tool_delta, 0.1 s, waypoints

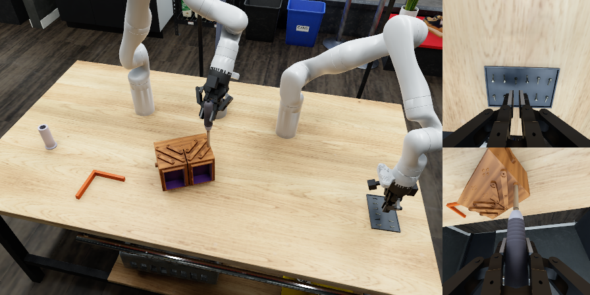R -36 751 918, -29 75 -60, 90 -1 -44, 29. L 579 987 717, 0 100 0, 14 0 99, 9. Camera 1046, 1 70 71, 100 -1 0

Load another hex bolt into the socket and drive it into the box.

R505500506500501500471 L500499499500500500501
